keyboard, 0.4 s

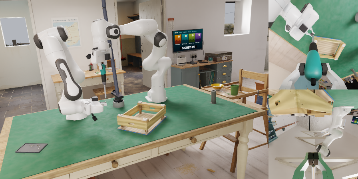R -225 472 1384, 91 9 40, -41 0 91, 2. L -212 227 1390, 0 100 -1, 37 0 93, 35. Camera 650, -2 27 96, 100 6 0

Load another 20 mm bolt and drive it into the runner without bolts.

R> d4 w2 x2 L> d1 f1 q1 x10
